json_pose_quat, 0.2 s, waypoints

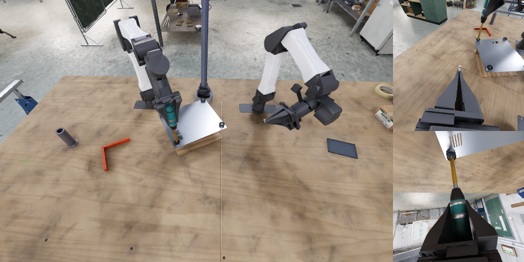R 376 -93 227, 59 35 -72, -50 86 1, 33. L 346 254 216, 39 -81 -44, -92 -36 -16, 2. Camera 806 51 719, -62 -8 -78, -8 100 -4
{"right": {"position": [0.376, -0.093, 0.227], "rotation": [0.357, -0.240, 0.897, 0.102], "gripper": 0.033}, "left": {"position": [0.346, 0.254, 0.216], "rotation": [0.239, 0.676, -0.513, 0.473], "gripper": 0.002}}

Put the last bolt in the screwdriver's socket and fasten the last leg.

{"right": {"position": [0.377, -0.093, 0.227], "gripper": 0.023}, "left": {"rotation": [0.238, 0.676, -0.513, 0.472], "gripper": 0.000}}
